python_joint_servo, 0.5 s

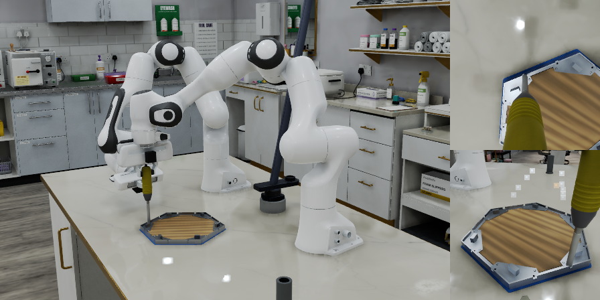R joints -25 26 20 141 65 73 18, 430 -213 105, -21 94 -26, 98 21 0, 2. L joints -80 -33 121 112 35 55 -59, 477 -76 201, 0 1 -100, -99 -12 0, 34. Camera 1062 1658 707, -45 -86 -23, -89 46 -2
right.servo_j([-0.443, 0.447, 0.352, 2.460, 1.131, 1.270, 0.311])
right.gripper.move(0.002)
left.servo_j([-1.396, -0.580, 2.114, 1.963, 0.609, 0.952, -1.027])
left.gripper.move(0.034)

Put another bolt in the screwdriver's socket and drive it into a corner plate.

right.gripper.move(0.000)
left.servo_j([-1.404, -0.590, 2.123, 1.961, 0.619, 0.948, -1.031])
left.gripper.move(0.027)
